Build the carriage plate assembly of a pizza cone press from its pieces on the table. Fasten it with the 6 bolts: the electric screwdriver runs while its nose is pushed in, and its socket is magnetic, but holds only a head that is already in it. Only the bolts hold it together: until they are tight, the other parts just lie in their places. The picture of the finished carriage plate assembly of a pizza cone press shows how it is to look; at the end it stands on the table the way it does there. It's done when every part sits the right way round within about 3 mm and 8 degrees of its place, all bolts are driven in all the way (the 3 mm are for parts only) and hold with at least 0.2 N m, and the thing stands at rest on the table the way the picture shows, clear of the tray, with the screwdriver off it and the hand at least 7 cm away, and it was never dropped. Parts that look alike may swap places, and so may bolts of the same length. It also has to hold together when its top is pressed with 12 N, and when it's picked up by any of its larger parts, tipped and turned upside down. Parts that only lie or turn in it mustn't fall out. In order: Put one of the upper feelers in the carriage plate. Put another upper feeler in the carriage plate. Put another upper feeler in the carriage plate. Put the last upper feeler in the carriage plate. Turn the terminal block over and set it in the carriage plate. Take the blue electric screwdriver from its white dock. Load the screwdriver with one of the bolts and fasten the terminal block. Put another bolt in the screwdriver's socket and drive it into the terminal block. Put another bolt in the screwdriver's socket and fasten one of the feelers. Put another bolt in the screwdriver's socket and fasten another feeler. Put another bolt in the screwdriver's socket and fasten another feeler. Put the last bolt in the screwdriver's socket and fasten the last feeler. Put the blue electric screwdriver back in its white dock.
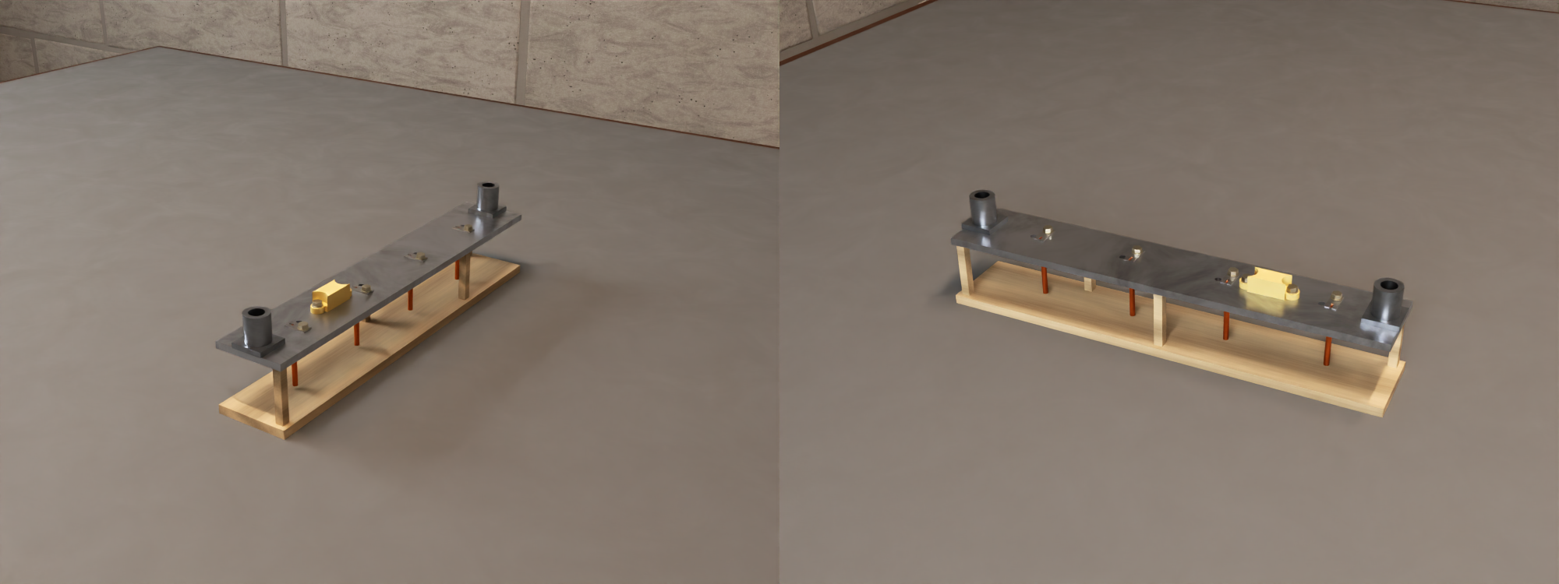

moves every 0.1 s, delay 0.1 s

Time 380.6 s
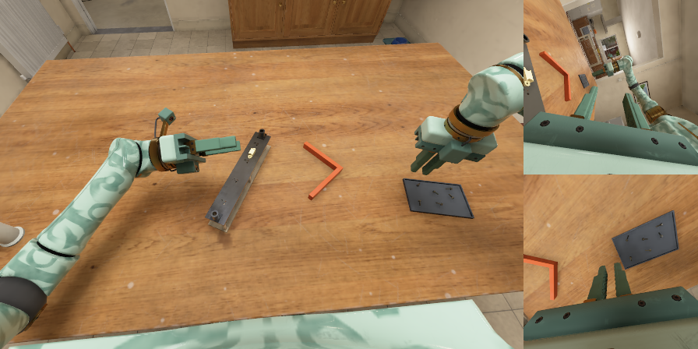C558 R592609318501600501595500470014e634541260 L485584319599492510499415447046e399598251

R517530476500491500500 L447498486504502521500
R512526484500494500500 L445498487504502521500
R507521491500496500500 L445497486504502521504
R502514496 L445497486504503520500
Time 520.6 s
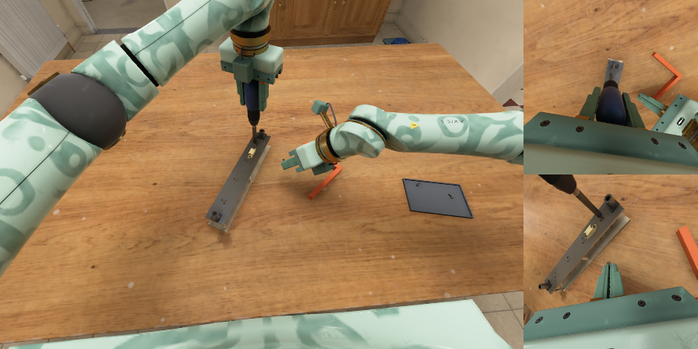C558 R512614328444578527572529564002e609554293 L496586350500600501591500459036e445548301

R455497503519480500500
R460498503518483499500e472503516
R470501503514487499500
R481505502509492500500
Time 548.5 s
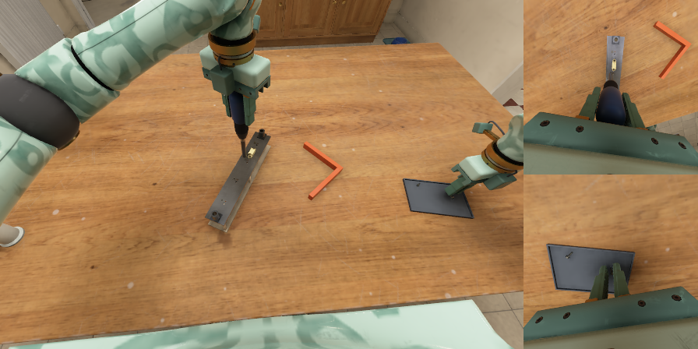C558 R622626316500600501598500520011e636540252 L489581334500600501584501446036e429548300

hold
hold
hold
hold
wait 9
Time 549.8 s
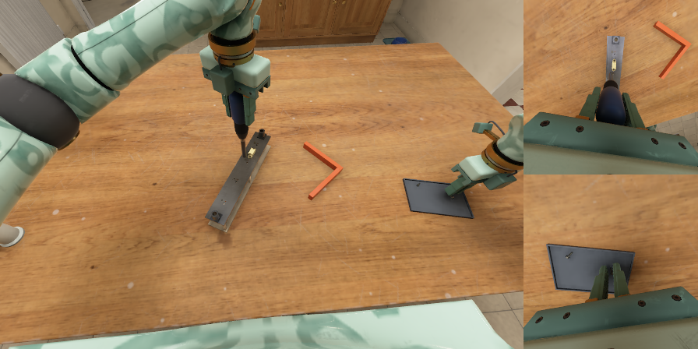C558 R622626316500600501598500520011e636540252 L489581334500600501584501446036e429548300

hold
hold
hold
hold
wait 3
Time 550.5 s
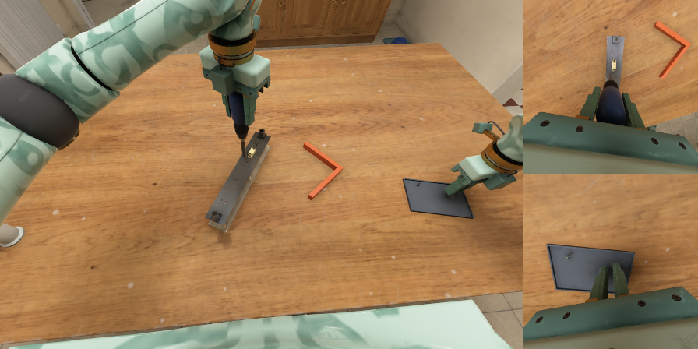C558 R622626316500600501598500520011e636540252 L489581334500600501584501446036e429548300

hold
hold
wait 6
R500502499 L501499499
R499505499 L501500499
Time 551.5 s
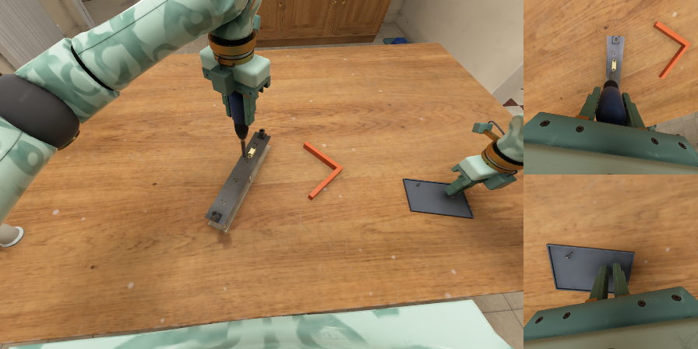C558 R622626316500600501598500520011e636540252 L489581334500600501584501446036e429548300

R499506500
R500505500 L500500500
R500503499 L500500500
L500500499
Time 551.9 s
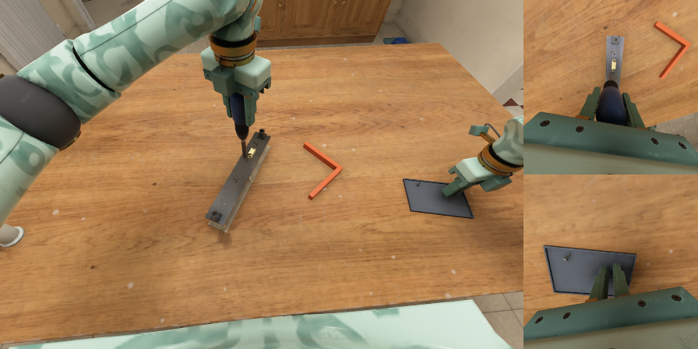C558 R622629316500600501598500520011e636541253 L490582335500600501584501446036e430548300

R499500500 L500500499
L500501499
hold
hold
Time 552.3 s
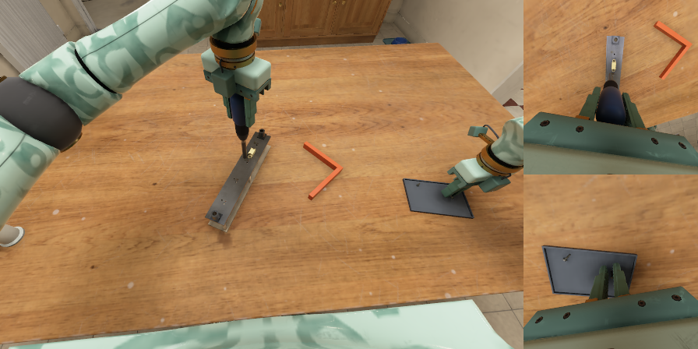C558 R622629316500600501598500520011e636541253 L490583335500600501584501446036e430549300

R500500499500500500489
hold
hold
hold
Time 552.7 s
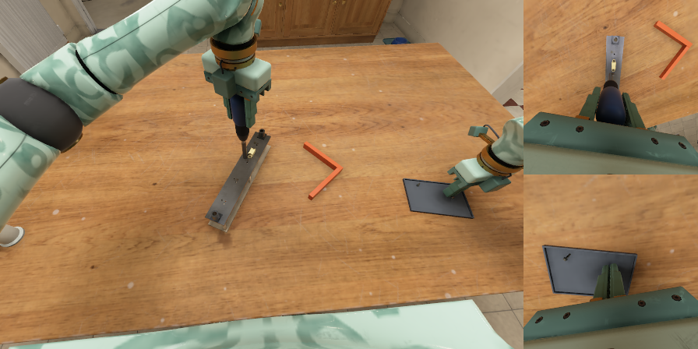C558 R622629316500600501598500520002e636541253 L490583334500600501584501446036e430549300

hold
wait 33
L500500500
hold
L500500499
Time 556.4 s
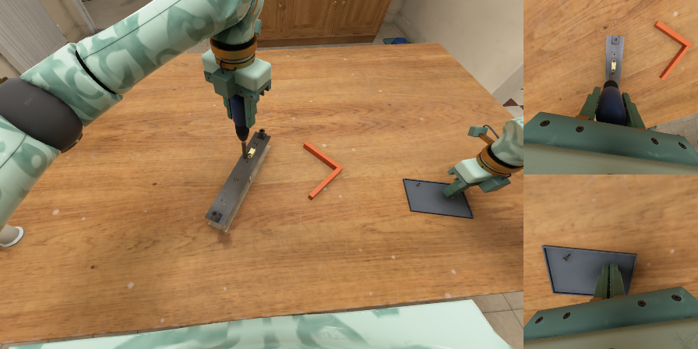C558 R622629316500600501598500520002e636541253 L490583335500600501584501446036e430549300

L500500499
hold
L500500499
L500500499
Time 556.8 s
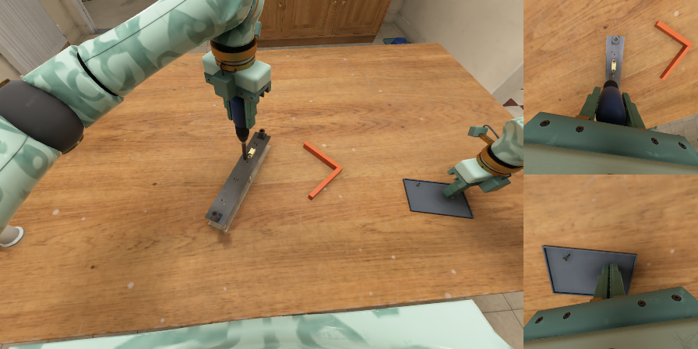C558 R622629316500600501598500520002e636541253 L490583335500600501584501446036e430549300

hold
L500500500
hold
hold
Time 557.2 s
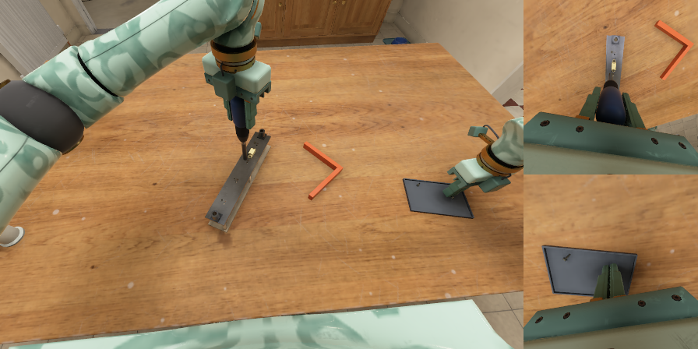C558 R622629316500600501598500520002e636541253 L490584335500600501584501446036e430550300

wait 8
R500500500
hold
hold
hold
hold
hold
hold
hold
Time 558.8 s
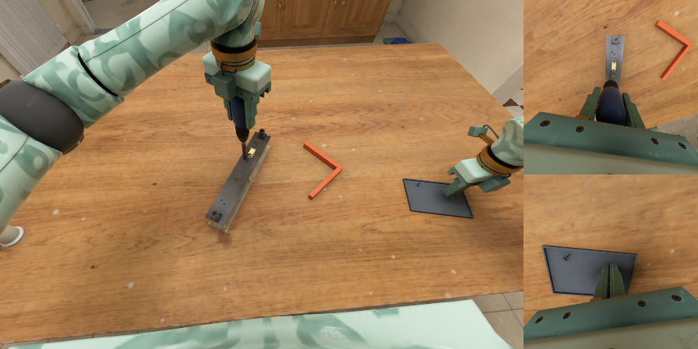C558 R622629316500600501598500520002e636541253 L490584335500600501584501446036e430549300

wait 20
R500498500 L500501500
R500495500500501500500 L500503500
R497491500500502501500 L500504500
R492487501500505502500 L500505500
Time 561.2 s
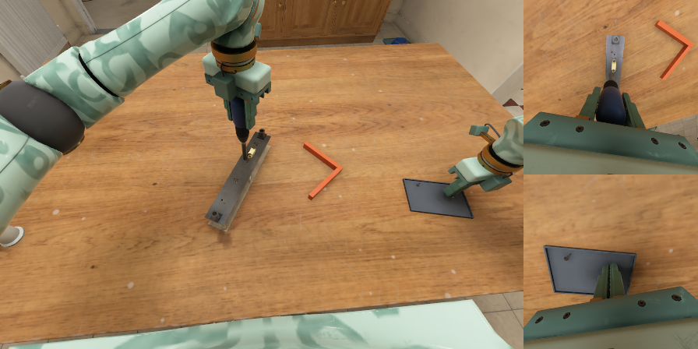C558 R622628316500600501598500519002e636541253 L490584335500600501584501446036e430550300

R484485505499509504500 L500505500
R474486508499512506500
R465488512498515507500 L500504500
R460491513498516508500
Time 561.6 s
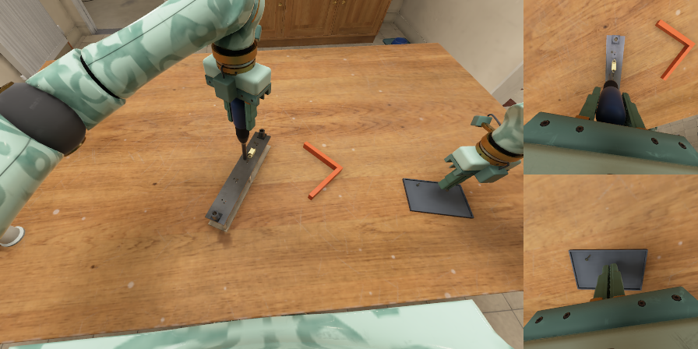C558 R613622318494600501600506505002e636540254 L490585335500600501584501446036e430550300

R456493515497517508500
R455495515497517508500
R455494516496516508500
R455494515496516509500
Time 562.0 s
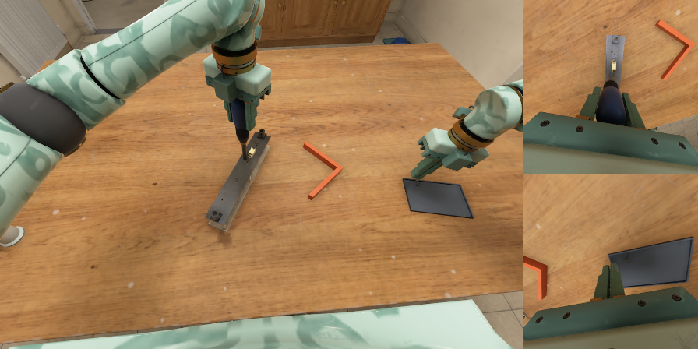C558 R595620325483598499596517480002e633541262 L490585335500600501584501446036e430550300

R456494515496516508500e489501522
R456494514495516508500
R455493514495516508500 L500504500
R454494514494516508500
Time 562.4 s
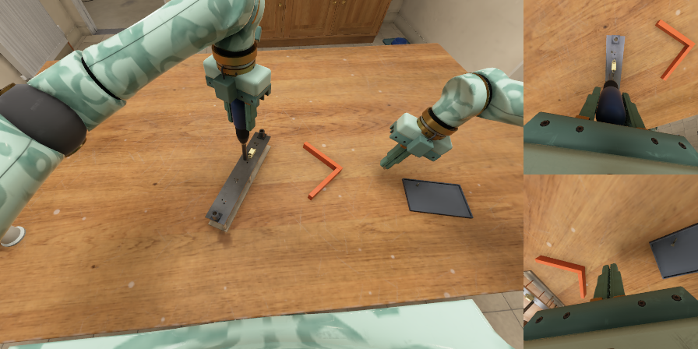C558 R576617331471596498586525456002e628543272 L490585335500600501584501446036e430551300

R455493515494516508500
R455493515493516508500
R455493514493515508500
R455493515492515507500e481504523
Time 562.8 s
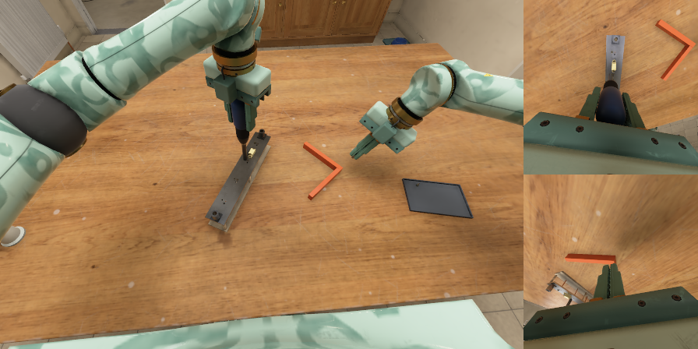C558 R557614338460592497570529435002e622546282 L490586335500600501584501446036e430551300

R455494515492515507500
R456494516492515508500
R456494515491515508500
R455494514490514507500
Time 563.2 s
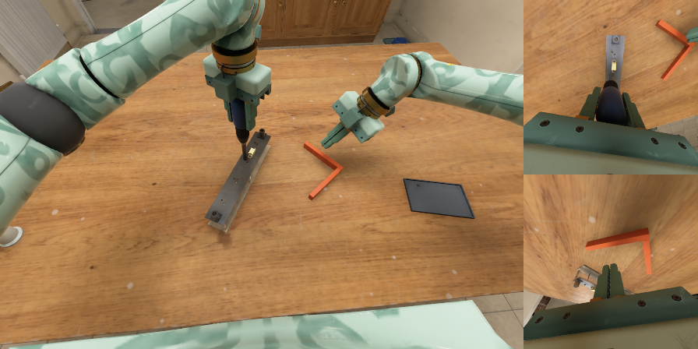C558 R538611344449586496551526418002e613547291 L490585334500600501584501446036e430550300

R455494514490514507500 L500504500
R455493515490514508500
R456493515490514508500
R456494514489513507500
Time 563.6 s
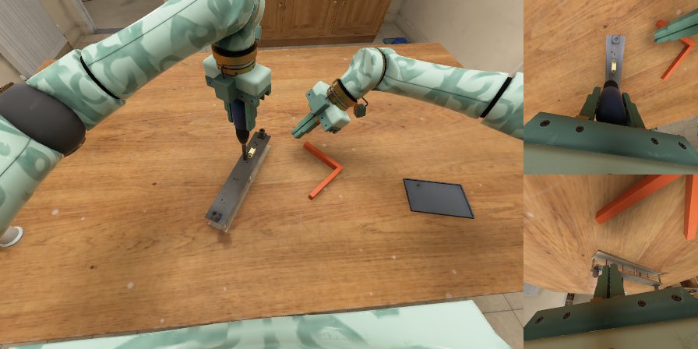C558 R519609350440579494531516406002e602551299 L490585335500600501584501446036e430550300

R458494514490512507500
R463495513490511506500
R471498510492509505500
R480504507495506503500 L500504500
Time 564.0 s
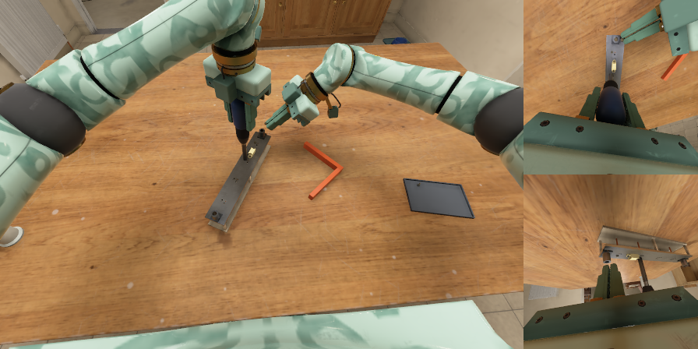C558 R502606356432573493514503401002e589555304 L490585335500600501584501446036e430550300

R489507504497503502500
R496508502
R500508501
R500506500
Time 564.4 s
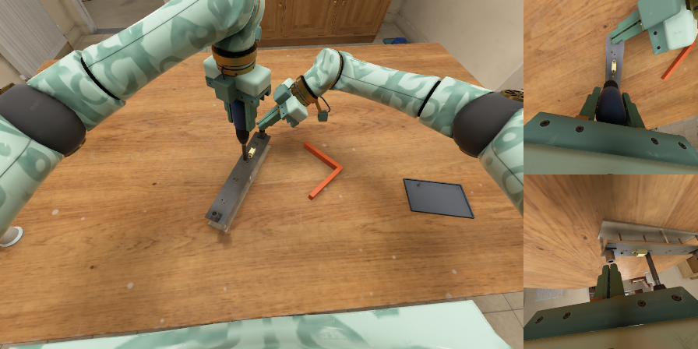C558 R498609357430571493510499400002e583558306 L490585335500600501584501446036e430551300

R500503500
hold
hold
hold
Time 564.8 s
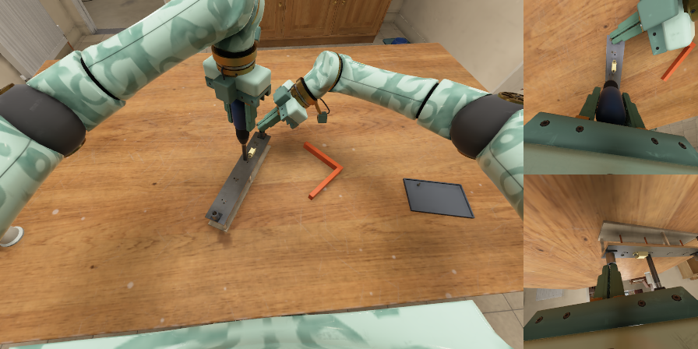C558 R498610357429570493510500400002e583558306 L490585335500600501585501447036e430551300

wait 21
L500502500
L500501500
L500498500
L500496500
